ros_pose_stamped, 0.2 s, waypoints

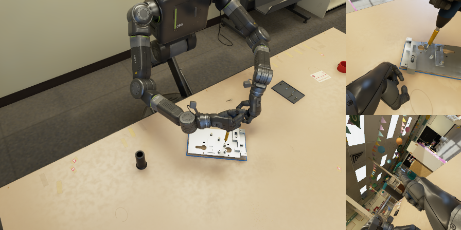R 619 -100 238, -6 99 13, 99 4 14, 0, tips 67 94 79, 21 42 79, 5 36 75, -11 31 70, -28 41 75. L 547 -6 51, -41 -38 -83, -91 14 39, 5, tips 18 -32 106, 18 -62 108, 6 -44 74, -10 -41 66, -22 -39 60. Base. Camera 1072 -720 1057, -54 35 -77, 54 84 0
right_pose: {position: {x: 0.6188, y: -0.0998, z: 0.2381}, orientation: {x: -0.417, y: -0.510, z: -0.554, w: 0.509}}
right_gripper: {position: 0.0000}
right_thumb: {thumb_x: 0.0666, thumb_y: 0.0944, thumb_z: 0.0791}
right_index: {index_x: 0.0213, index_y: 0.0418, index_z: 0.0795}
right_middle: {middle_x: 0.0048, middle_y: 0.0358, middle_z: 0.0746}
right_ring: {ring_x: -0.0112, ring_y: 0.0314, ring_z: 0.0705}
right_little: {little_x: -0.0280, little_y: 0.0405, little_z: 0.0746}
left_pose: {position: {x: 0.5466, y: -0.0064, z: 0.0513}, orientation: {x: 0.656, y: -0.696, z: -0.002, w: 0.292}}
left_gripper: {position: 0.0054}
left_thumb: {thumb_x: 0.0177, thumb_y: -0.0322, thumb_z: 0.1063}
left_index: {index_x: 0.0184, index_y: -0.0615, index_z: 0.1082}
left_middle: {middle_x: 0.0061, middle_y: -0.0436, middle_z: 0.0740}
left_ring: {ring_x: -0.0101, ring_y: -0.0406, ring_z: 0.0659}
left_little: {little_x: -0.0218, little_y: -0.0388, little_z: 0.0597}
base: {forward: 0.0000, left: 0.0000, turn_left: 0.000}

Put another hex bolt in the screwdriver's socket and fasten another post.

right_pose: {position: {x: 0.6190, y: -0.0999, z: 0.2362}, orientation: {x: -0.419, y: -0.511, z: -0.553, w: 0.507}}
right_thumb: {thumb_x: 0.0643, thumb_y: 0.0956, thumb_z: 0.0800}
right_index: {index_x: 0.0223, index_y: 0.0419, index_z: 0.0755}
right_middle: {middle_x: 0.0051, middle_y: 0.0371, middle_z: 0.0686}
right_ring: {ring_x: -0.0112, ring_y: 0.0330, ring_z: 0.0663}
right_little: {little_x: -0.0283, little_y: 0.0412, little_z: 0.0725}
left_pose: {position: {x: 0.5466, y: -0.0065, z: 0.0514}, orientation: {x: 0.656, y: -0.696, z: -0.002, w: 0.293}}
left_gripper: {position: 0.0060}
left_thumb: {thumb_x: 0.0177, thumb_y: -0.0321, thumb_z: 0.1063}
left_index: {index_x: 0.0186, index_y: -0.0612, index_z: 0.1080}
left_middle: {middle_x: 0.0061, middle_y: -0.0437, middle_z: 0.0737}
left_ring: {ring_x: -0.0102, ring_y: -0.0411, ring_z: 0.0654}
left_little: {little_x: -0.0215, little_y: -0.0388, little_z: 0.0597}
